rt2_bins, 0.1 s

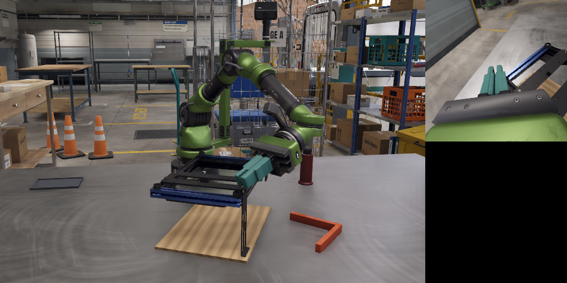R 454 -402 180, -21 -90 -39, -97 22 0, 6. Camera 859 -1052 431, -58 78 -22, 80 60 0

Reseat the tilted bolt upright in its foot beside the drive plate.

0 125 128 127 128 128 128 254
